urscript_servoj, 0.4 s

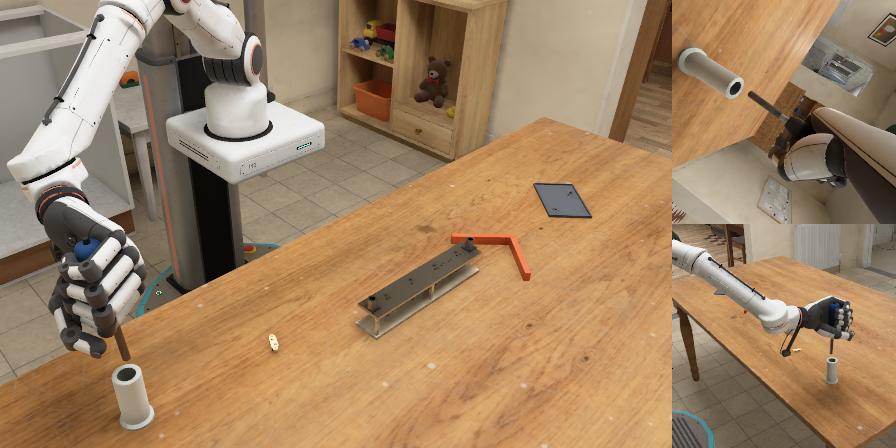R joints 58 46 75 -64 -53 -16, 664 -661 225, 63 -75 -19, 75 65 -13, 0, tips 49 91 146, 29 58 91, 8 54 93, -13 49 88, -30 47 85. Torso joints 448. Base. Camera 1228 -779 717, -60 58 -55, 69 73 1
servoj([1.0117, 0.8049, 1.3058, -1.1127, -0.9265, -0.2784])
rq_move(255)
set_thumb([0.049, 0.091, 0.146])
set_index([0.029, 0.058, 0.091])
set_middle([0.008, 0.054, 0.093])
set_ring([-0.013, 0.049, 0.088])
set_little([-0.030, 0.047, 0.085])
set_torso([0.448])
set_base([0.000, 0.000, 0.0000])

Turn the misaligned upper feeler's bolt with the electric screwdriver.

servoj([1.0093, 0.7941, 1.3113, -1.1254, -0.9207, -0.2629])
set_thumb([0.049, 0.093, 0.145])
set_index([0.029, 0.067, 0.084])
set_middle([0.007, 0.063, 0.084])
set_ring([-0.015, 0.060, 0.075])
set_little([-0.031, 0.054, 0.067])
set_base([0.000, 0.000, -0.0001])
